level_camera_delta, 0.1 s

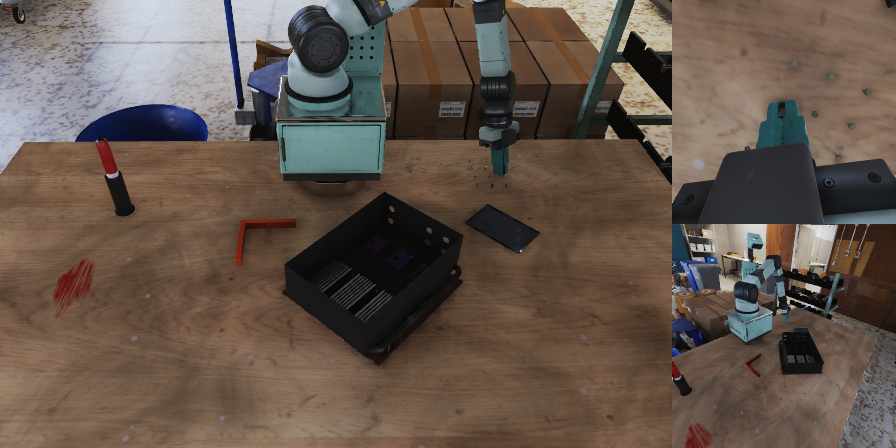R 439 873 1172, 16 94 -29, -88 0 -48, 5. Camera 897, 0 67 74, 100 0 0

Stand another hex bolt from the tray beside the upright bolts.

R500501500500500500499
